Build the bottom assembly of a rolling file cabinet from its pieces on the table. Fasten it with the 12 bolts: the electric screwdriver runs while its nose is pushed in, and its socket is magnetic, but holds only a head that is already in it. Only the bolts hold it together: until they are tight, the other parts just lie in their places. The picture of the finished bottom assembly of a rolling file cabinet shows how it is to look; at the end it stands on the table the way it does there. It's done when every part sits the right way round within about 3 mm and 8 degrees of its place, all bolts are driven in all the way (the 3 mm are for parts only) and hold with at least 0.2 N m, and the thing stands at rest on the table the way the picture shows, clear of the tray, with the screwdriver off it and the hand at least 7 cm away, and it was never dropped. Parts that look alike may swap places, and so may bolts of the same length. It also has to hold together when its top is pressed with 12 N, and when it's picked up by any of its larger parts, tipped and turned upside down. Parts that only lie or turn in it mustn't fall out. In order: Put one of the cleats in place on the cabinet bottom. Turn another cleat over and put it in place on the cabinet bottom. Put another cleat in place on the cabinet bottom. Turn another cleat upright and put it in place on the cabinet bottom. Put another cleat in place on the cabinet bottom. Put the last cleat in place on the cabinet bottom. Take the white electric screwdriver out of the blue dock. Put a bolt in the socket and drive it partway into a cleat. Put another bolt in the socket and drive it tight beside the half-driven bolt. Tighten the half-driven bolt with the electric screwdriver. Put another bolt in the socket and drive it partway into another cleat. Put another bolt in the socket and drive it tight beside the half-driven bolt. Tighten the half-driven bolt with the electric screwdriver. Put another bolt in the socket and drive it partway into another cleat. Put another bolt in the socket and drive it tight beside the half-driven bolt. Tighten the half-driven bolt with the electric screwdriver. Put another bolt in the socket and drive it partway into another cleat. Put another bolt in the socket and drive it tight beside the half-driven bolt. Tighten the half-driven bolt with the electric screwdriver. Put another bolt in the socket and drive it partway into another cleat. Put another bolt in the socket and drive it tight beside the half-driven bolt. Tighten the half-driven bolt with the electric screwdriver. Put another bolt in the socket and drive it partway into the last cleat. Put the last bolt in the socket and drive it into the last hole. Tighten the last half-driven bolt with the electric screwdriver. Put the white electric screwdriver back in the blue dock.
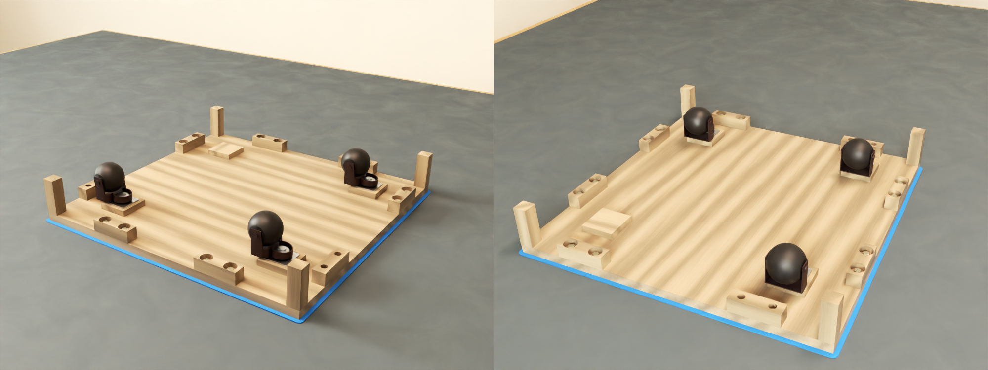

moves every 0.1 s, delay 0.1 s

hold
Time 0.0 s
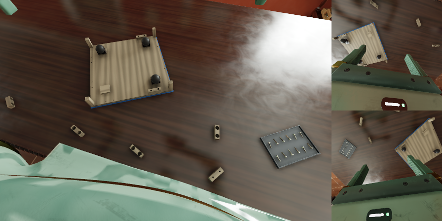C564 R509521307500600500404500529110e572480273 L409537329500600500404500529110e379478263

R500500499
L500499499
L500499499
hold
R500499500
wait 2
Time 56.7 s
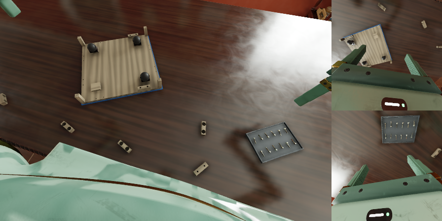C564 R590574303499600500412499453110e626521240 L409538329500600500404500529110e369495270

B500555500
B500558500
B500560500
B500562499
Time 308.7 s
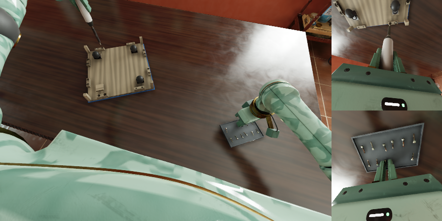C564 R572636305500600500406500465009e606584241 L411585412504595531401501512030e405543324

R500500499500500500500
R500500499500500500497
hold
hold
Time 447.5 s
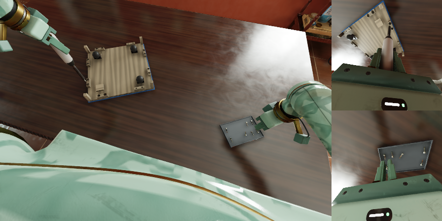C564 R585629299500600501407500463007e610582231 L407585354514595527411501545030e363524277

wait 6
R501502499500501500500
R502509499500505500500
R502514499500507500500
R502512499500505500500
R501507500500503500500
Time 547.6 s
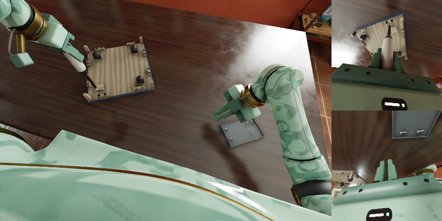C564 R544620305459591495547516413009e587596244 L424581340509595530404500529030e363524278

R513510490514465490500e510497492 L498506498
R514510490512464490500
R515508490510464490500e512495494
R515507490509463489500
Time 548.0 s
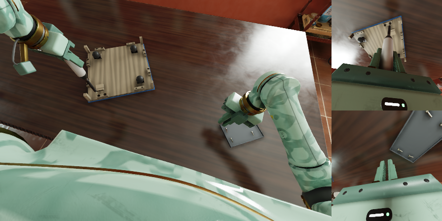C564 R550624301475597497586520452009e591595241 L423585339509595530404500529030e363523276

R516507492507464489500e512494496 L501498500
R515507493505465490500
R512505495504472492500
R508503496502481494500
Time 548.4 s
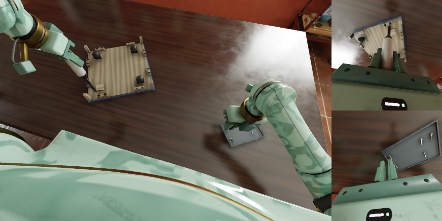C564 R556627298492600499600508505009e596593239 L423585339509595530404500529030e363523276

R504501497501489496500
R503500499500494498500
R502500499500496499500
R502500499500496499500
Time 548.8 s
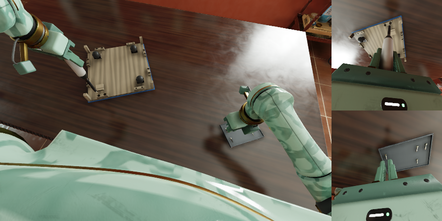C564 R558628297499600500597501525009e596593238 L423585339509595530404500529030e363523276

hold
R500500500
hold
hold
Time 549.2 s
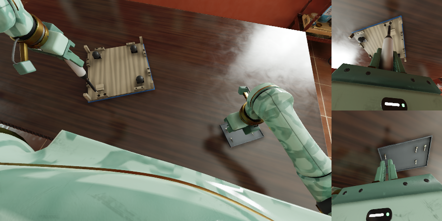C564 R559628297500600500596500528009e596593238 L423585339509595530404500529030e363523276

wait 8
R500505500
R500512501
R500514501
R500511500
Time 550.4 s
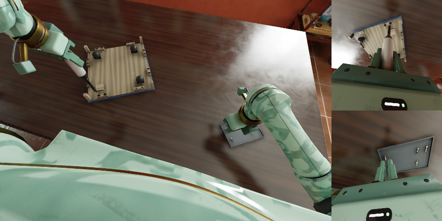C564 R559630297500600500596501528009e595594237 L423585339509595530404500529030e363523277

R500508499501500499500
R500505499
R500504499
R500504500
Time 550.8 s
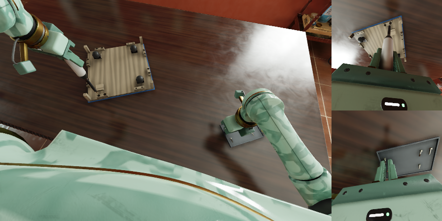C564 R558634297500600500596500528009e593596235 L423585339509595530404500529030e363523277

hold
hold
R500500500
hold
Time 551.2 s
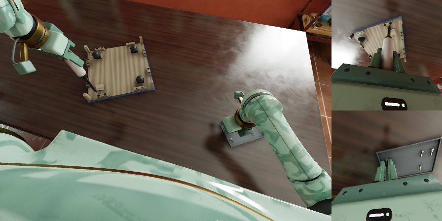C564 R558636297500600500596500528009e592596235 L423585339509595530404500529030e363523276

hold
hold
R500499499500500500497
hold
R500500500500499500497
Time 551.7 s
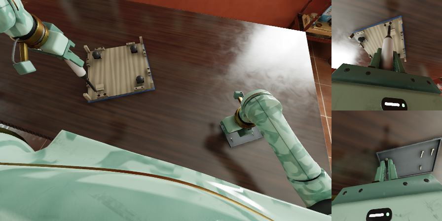C564 R558636297500600500596500528002e592596235 L423585339509595530404500529030e363523277

R500500500
hold
R501500499500501500504
hold
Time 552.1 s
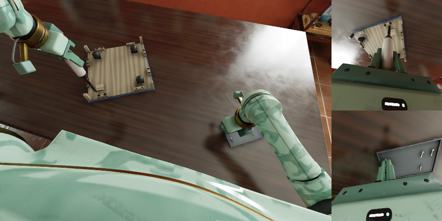C564 R558636297500600500596500529002e592596235 L423585339509595530404500529030e363523276

R500500500500500500500
hold
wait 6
R500498499500500500509
R500493499e500500501
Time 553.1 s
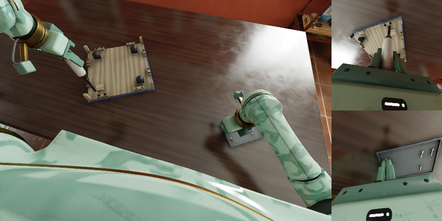C564 R558636297500600500596500529002e592596235 L423585339509595530404500529030e363523277

R500490499
R500490500500500500509
R500493500
hold
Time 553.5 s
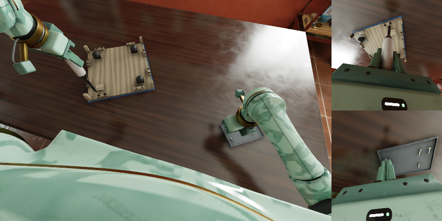C564 R558632297500600501596500529002e593595236 L423585339509595530404500529030e363523277

hold
hold
hold
hold
hold
R500499499500500500509
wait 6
R500500500
hold
hold
hold
hold
L500501499
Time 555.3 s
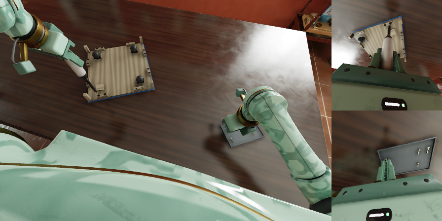C564 R558632297500600500596500529003e593595236 L423585339509595530404500529030e363523276

L499507500
L499512500
L499513500
L500512499
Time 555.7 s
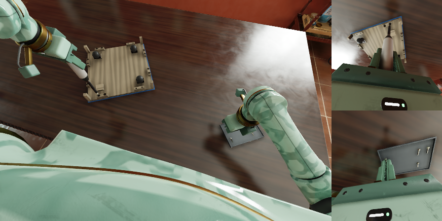C564 R558632297500600500596500529003e593595236 L422589339509595530404500529030e363523277

L500507499
L499503499
hold
L500500499
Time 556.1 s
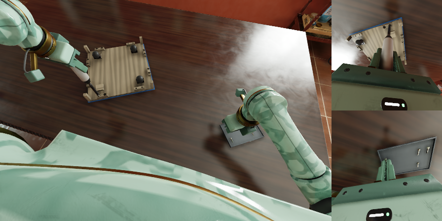C564 R558632297500600500596500529003e593595236 L422592339509595530404500529030e363524277

L501500500
L501500502
L499499501
L498498499
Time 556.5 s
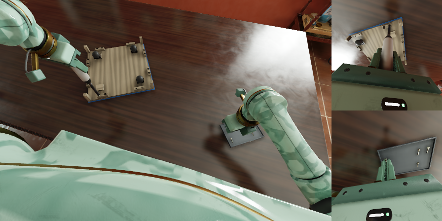C564 R558632297500600500596500529003e593595236 L422592339509595529404500529030e363525278

L499498497
L501499496
hold
L502499499
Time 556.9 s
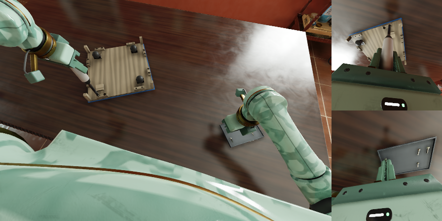C564 R558632297500600500596500529003e593595236 L422592338509595530404500529030e363524277

L502499501
L501499502
L499499501
L498499500
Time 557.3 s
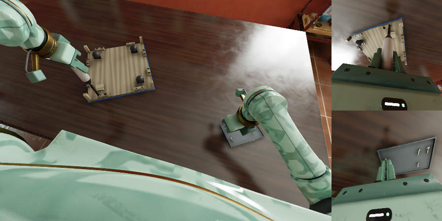C564 R558632297500600500596500529003e593595236 L423592339509595529404500529030e363525278

L499500499
hold
L500500499
hold
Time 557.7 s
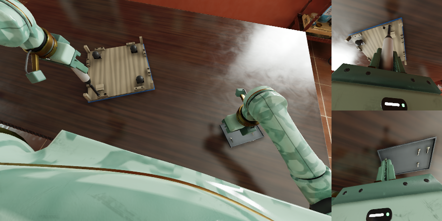C564 R558632297500600500596500529003e593595236 L422593339509595530404500529030e363525278

hold
hold
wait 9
L501499499
L501500499
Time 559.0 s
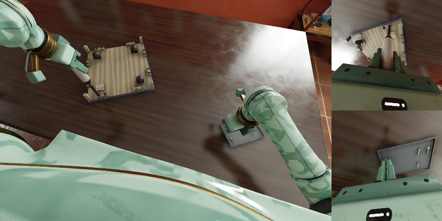C564 R558632297500600500596500529003e593595236 L422593339509595530404500529030e363524278

L500501499
L500501499
L500501499
hold
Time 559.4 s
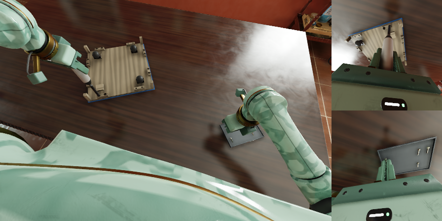C564 R558632297500600500596500529003e593595236 L422594339509595530404500529030e363525278

hold
L500500500
hold
L498500499
hold
L498500497
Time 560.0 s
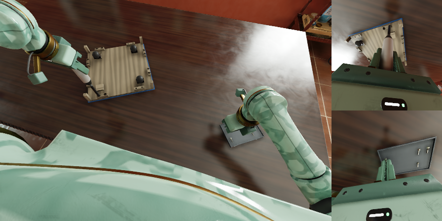C564 R558632297500600500596500529003e593595236 L422594339509595530404501529030e363525278

L500500497
L501500497
L502500499
hold
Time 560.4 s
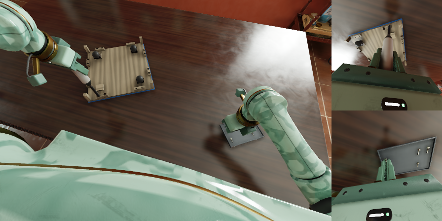C564 R558632297500600500596500529003e593595236 L422594338509595530404500529030e363524277

L501500501
L499500502
hold
L498499500
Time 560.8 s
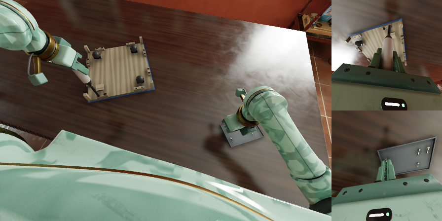C564 R558632297500600500596500529003e593595236 L422594339509595530404500529030e363525278

hold
L500499498
L500500499
hold
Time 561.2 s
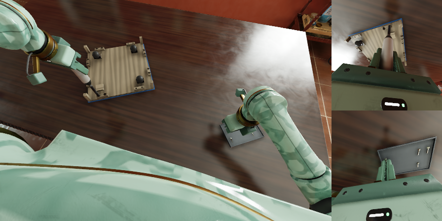C564 R558632297500600500596500529003e593595236 L422594339510595530404501529030e363524277

hold
L500500499
hold
hold
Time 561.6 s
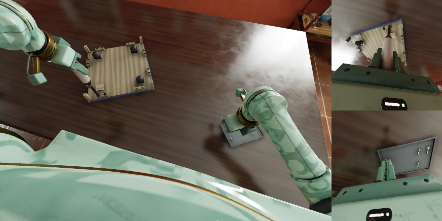C564 R558632297500600500596500529003e593595236 L422594339510595530404500529030e363524277

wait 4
L500501500
L500502499
L500504499
L499504499
hold
L500503500
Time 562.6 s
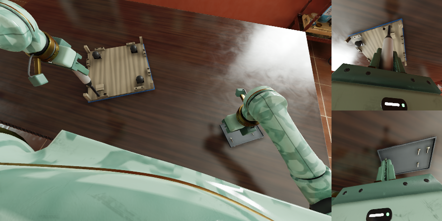C564 R558632297500600500596500529003e593595237 L422595339509595530404500529030e363524278

L500503500
hold
L499503500
hold
